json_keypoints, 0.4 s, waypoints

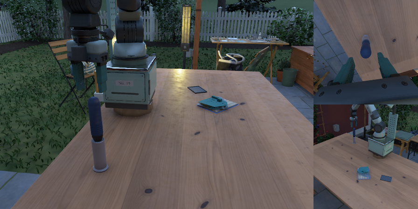R -2 -485 1033, 1 0 -100, 98 -21 1, 59. Camera 261 -1102 1241, -12 92 -38, 99 13 0
{"arm": {"points": [-2.3, -484.7, 1152.7, -40.5, -476.8, 1032.4, 37.2, -493.3, 1032.9]}}

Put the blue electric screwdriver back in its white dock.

{"done": true}
